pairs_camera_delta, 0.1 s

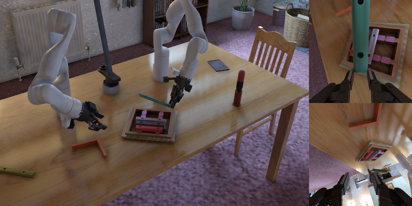R -225 75 1516, 58 34 74, -32 -74 60, 53. L 90 -1 1791, -39 89 24, -16 -33 93, 31. Camera 1126, 2 -83 -55

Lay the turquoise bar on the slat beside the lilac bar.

R: position x=-49 y=+26 z=-2 rotation rx=-2.6 ry=-2.6 rz=+9.3 grip=-6 | L: position x=-7 y=+10 z=+24 rotation rx=+5.0 ry=+10.2 rz=-6.2 grip=-31
